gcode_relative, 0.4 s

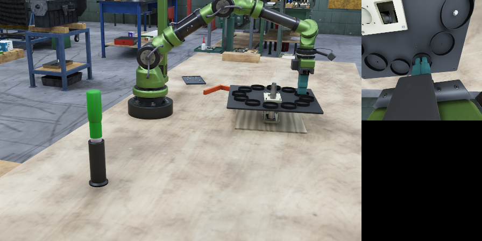R 538 133 102, 0 0 -100, -23 97 0, 5. Camera 563 -1418 504, -28 90 -33, 95 30 1

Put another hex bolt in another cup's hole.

G91 G1 X0.2 Y-0.5 Z-1.0 A0.1 B-0.1 C-0.3 S19.6
